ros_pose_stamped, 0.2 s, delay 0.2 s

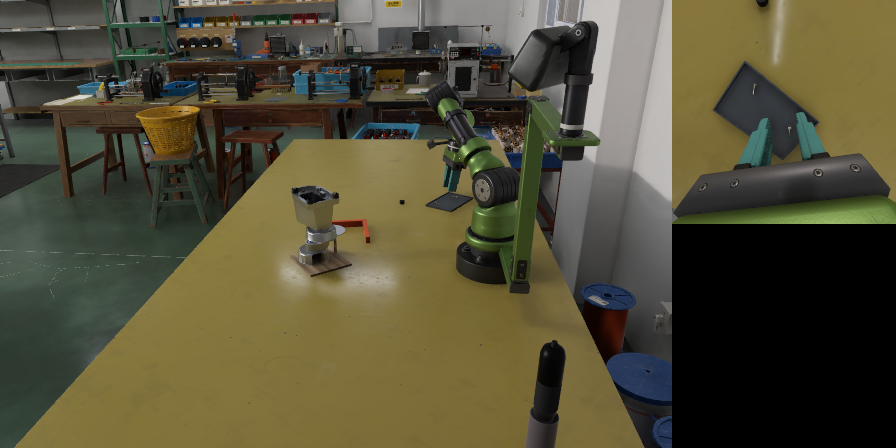R 84 -490 49, 15 6 -99, 31 -95 -1, 36. Camera 173 1244 648, 16 -91 -39, -99 -16 -4
pose: {position: {x: 0.0845, y: -0.4901, z: 0.0485}, orientation: {x: -0.985, y: -0.155, z: -0.076, w: 0.016}}
gripper: {position: 0.0357}

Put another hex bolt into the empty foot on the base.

pose: {position: {x: 0.0790, y: -0.4983, z: 0.0412}, orientation: {x: -0.989, y: -0.128, z: -0.068, w: 0.009}}
